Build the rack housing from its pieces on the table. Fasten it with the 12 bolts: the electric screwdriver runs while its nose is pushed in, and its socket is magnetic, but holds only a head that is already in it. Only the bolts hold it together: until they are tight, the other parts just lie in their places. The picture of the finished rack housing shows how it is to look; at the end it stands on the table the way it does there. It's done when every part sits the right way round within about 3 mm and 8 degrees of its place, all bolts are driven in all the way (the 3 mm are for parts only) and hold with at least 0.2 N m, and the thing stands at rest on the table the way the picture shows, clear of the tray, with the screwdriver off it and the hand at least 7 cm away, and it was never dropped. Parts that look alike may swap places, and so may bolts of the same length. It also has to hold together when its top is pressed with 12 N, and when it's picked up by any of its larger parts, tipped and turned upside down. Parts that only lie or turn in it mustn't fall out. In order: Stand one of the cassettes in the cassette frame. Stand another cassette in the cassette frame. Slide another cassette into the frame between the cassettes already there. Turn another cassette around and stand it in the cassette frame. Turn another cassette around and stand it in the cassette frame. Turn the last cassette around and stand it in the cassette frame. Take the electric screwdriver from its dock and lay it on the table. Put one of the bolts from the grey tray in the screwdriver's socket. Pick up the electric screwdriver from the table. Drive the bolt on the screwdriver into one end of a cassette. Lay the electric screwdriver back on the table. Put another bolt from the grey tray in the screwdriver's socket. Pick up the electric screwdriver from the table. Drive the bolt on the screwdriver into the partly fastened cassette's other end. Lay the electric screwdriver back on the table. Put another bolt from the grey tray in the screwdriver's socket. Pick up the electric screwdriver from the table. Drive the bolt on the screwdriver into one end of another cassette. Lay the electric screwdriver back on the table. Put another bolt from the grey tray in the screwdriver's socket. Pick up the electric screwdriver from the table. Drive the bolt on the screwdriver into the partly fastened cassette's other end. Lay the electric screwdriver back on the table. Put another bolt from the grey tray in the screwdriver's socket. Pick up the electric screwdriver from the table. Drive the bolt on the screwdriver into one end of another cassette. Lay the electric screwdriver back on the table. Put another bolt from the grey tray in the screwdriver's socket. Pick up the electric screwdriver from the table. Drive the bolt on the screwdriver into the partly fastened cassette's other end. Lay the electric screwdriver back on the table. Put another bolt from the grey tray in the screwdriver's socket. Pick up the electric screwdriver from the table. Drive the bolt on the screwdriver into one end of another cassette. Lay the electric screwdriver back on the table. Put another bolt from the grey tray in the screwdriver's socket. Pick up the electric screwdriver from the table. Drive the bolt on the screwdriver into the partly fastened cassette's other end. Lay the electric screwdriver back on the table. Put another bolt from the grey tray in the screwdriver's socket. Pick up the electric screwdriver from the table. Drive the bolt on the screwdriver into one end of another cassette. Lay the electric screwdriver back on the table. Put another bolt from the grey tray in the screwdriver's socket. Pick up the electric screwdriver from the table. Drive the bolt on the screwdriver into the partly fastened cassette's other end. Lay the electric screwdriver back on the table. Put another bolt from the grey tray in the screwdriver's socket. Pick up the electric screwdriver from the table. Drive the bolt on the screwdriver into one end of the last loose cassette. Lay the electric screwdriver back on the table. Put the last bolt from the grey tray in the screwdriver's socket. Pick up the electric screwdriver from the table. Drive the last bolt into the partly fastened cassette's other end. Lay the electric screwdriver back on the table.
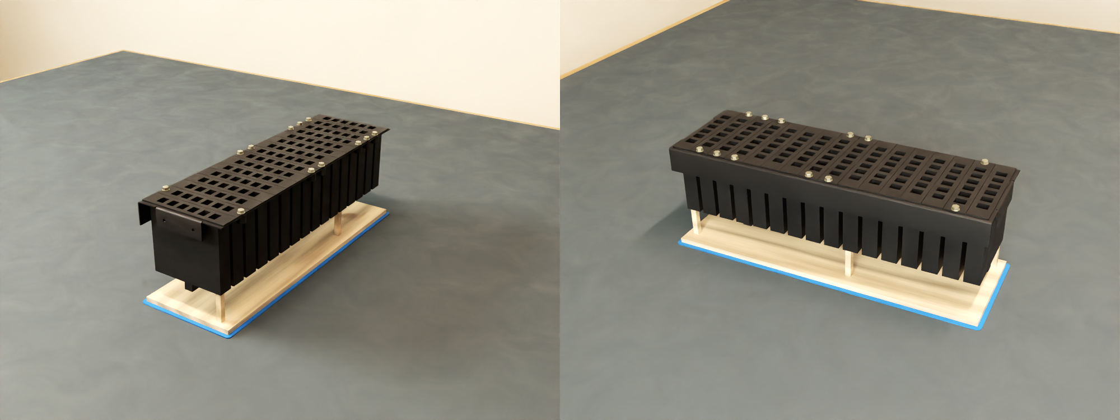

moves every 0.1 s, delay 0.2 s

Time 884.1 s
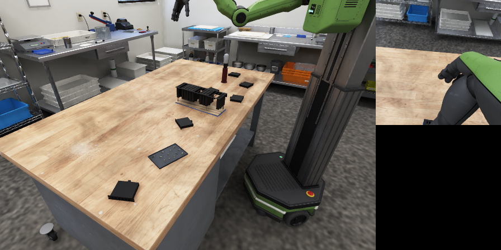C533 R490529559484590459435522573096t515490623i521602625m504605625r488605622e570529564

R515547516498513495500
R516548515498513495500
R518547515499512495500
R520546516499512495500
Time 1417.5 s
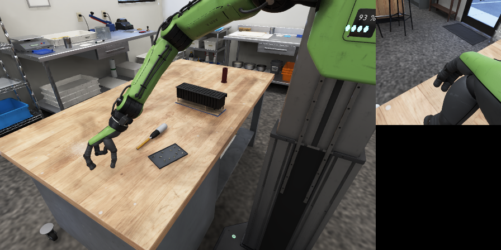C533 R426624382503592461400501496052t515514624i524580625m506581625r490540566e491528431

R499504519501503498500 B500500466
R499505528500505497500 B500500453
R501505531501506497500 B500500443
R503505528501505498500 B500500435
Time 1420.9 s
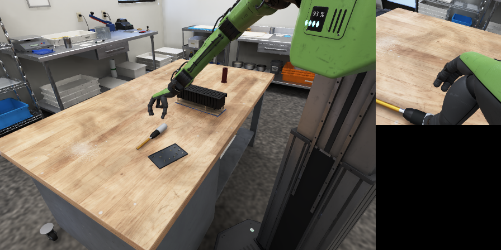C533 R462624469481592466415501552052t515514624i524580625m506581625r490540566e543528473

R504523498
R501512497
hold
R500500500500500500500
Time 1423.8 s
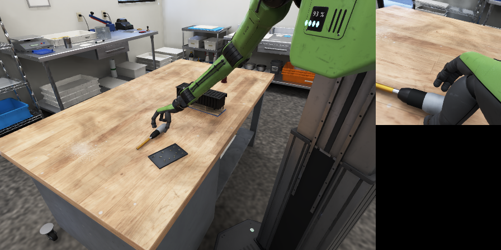C533 R464644469473591469416493554052t515514624i524580625m506581625r490540566e547550459

R500503500
R500501499
hold
hold
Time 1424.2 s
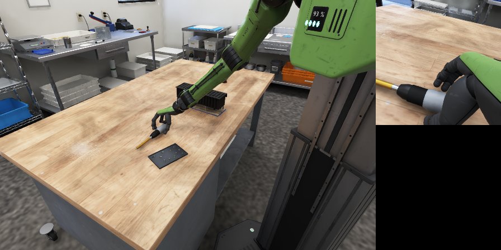C533 R464646469472591470416493554052t515514624i524580625m506581625r490540566e546553456

Rt500502500i500498500m500499500
Rt500506500i500495500m500495500
hold
Ri500495500m500495500
Rt500504500i500495500m500495500
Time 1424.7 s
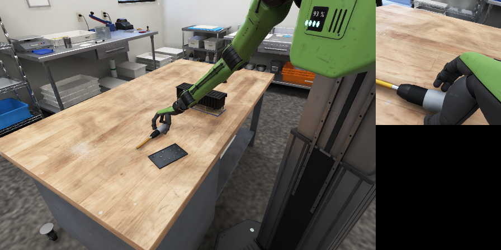C533 R464646469472591470417493555048t515516624i524578625m506579625r490540566e546553456

Ri500495500
Rt500503500i500495500m500496500
Rt500504500i500495500m500496500
Rt500499500i500495500m500496500
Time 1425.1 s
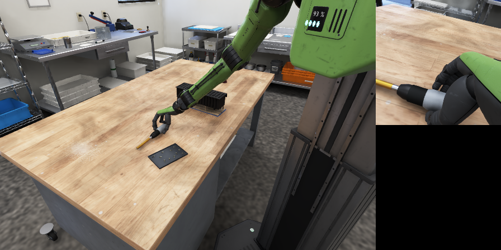C533 R464646469472591470417493555036t515521624i524571625m506572625r490540566e546553456

Ri500500499m500496500
Rm500496500
Rt500501500i500499500m500501500
Rt500506499i500496500m500499499r500501500
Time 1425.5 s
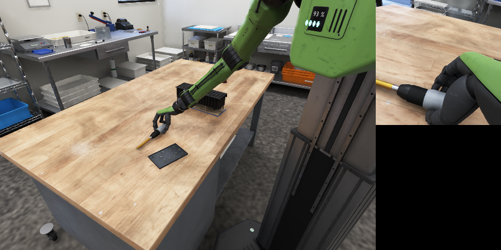C533 R464646469472591470417493555033t515520624i524568626m506568625r490540566e546553456

Rt500510498i499494499m500497498r500500497
Rt500511498i499494499m500495499r500500497
Rr500500497
Rt502514498i499493499m500495499r500500497
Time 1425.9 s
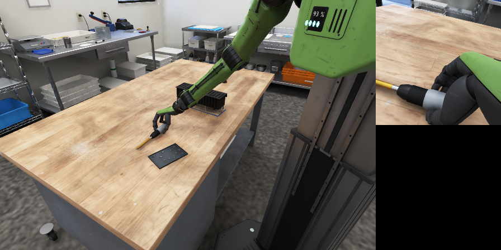C533 R463646469472591470417493555031t515522624i524568625m506568625r490541565e546553456

Rt502520495i499490497m500492497
Rr500500497
Rt502521495i499488497m499490497
Rm499491497r500501497
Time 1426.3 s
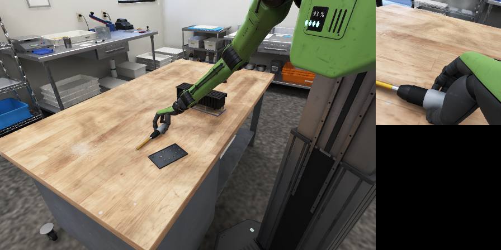C533 R463646469472591469417493555029t515523624i524567625m506567625r490540561e546553456

hold
Rr500501498
Rr500501499
Rr500501499
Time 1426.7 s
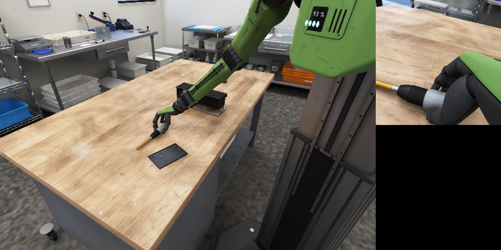C533 R463646469472591469417493555028t515523624i524567625m506566625r490541557e546553456

Rr500501499
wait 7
Ri498488497
hold
hold
hold
hold
hold
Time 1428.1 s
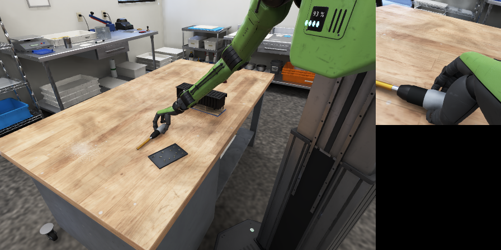C533 R463646469472591469417493555028t515523624i524567626m506566625r490543556e546553456

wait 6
Rt503521494
hold
hold
hold
R500499500
R500493500
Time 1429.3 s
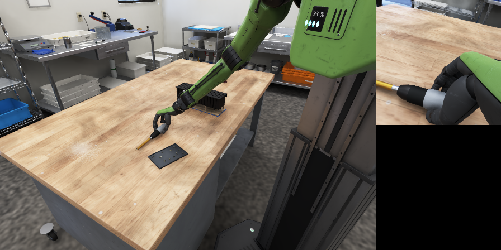C533 R463646469472591469417493555028t515523624i524567626m506566625r490543556e546553456

R499484500499499499500t502520495
R497471502500498498500
R495464503500496498500
R491465506502490501500
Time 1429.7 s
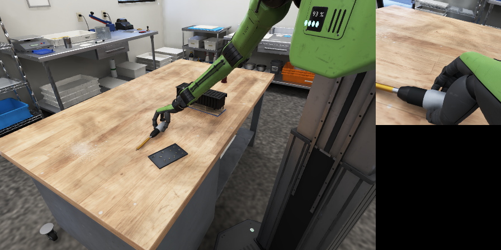C533 R463642469473591469416494554029t515523624i524567626m506566625r490543556e547550459

R487469511504483504500
R484468513505479506500
R483466513506478507500
R484465511506478507500
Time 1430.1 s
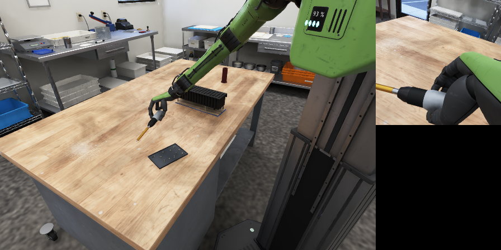C533 R459628473477592469408490537029t515523624i524567626m506566625r490543555e545538468

R486465509506479507500t503521494
R489468507506481506500
R492473505505484505500
R495479504503488504500
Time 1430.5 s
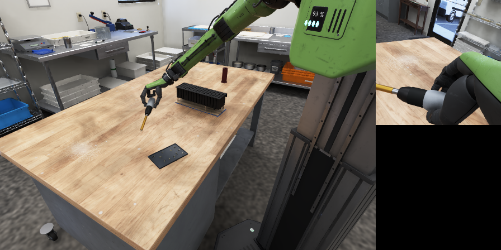C533 R452613477478593470403478505028t515523624i524567626m506566625r490543555e538529472

R497485502502492503500
R499492501501496502500t504521495m500492498
hold
Ri498488496
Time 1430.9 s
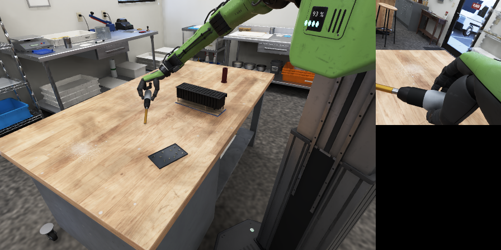C533 R450606479478593471404474487028t515523624i524567626m506566625r490543555e534523473

hold
Rm500493497
R500498499 B500500503
R497497494500499500500t503522494 B500500512
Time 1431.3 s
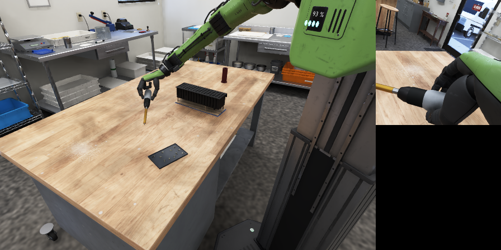C533 R450606479478593471405473487028t515522624i523566625m506565625r490543555e534523473

R493496484500498500500 B500500526
R488495474500497501500 B500500540
R487493469501496501500 B500500552
R489492469501496501500 B500500561
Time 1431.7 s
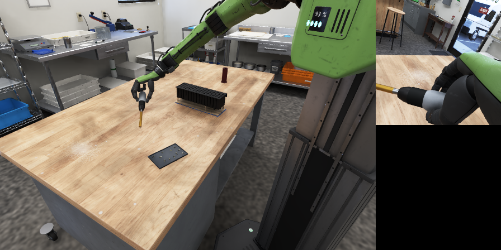C533 R443605468480593469406473480028t515522624i523566625m506565625r490543555e529523471

R493492473501496502500 B500500568
R497493478 B500500573
R499494484500498501500 B500500575
R500496489 B500500574
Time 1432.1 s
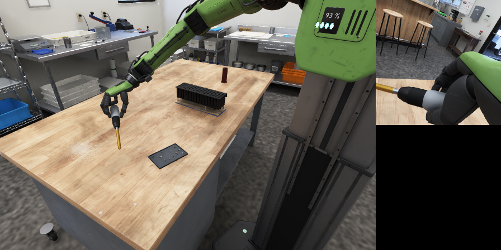C533 R424602426485593466414471458028t515522624i523566625m506565625r490543555e510520459

B500500572
R500500502 B500500566
R499501509499501499500 B500500558
R498503516499502499500 B500500547
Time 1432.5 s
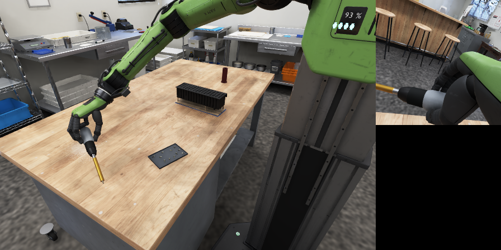C533 R415601384493593464426471439028t515522624i523566625m506565625r490543555e491519439

R496505522500503499500 B500500536
R495506527500503498500 B500500522
R494506532500504498500 B499500509
R494505533500504499500 B492500501
